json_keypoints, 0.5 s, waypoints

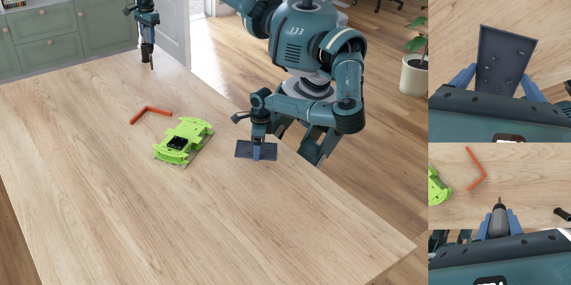R 448 -468 289, 0 1 -100, 22 -98 -1, 31. L 350 170 87, 0 0 -100, -66 -75 0, 96. Base. Camera 1107 1067 1017, -43 -67 -61, -84 54 0
{"right": {"points": [447.3, -468.6, 408.8, 442.1, -442.7, 289.0, 453.4, -492.7, 288.7]}, "left": {"points": [349.5, 169.8, 207.3, 311.7, 126.4, 87.1, 388.0, 213.6, 87.5]}, "base": [0.0, 0.0, 0.000]}

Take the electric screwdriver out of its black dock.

{"right": {"points": [447.0, -468.7, 409.4, 445.2, -457.7, 289.5, 449.7, -477.6, 289.4]}, "left": {"points": [343.7, 167.8, 141.7, 308.5, 128.6, 21.6, 379.3, 207.2, 21.8]}, "base": [0.0, -0.2, 0.000]}
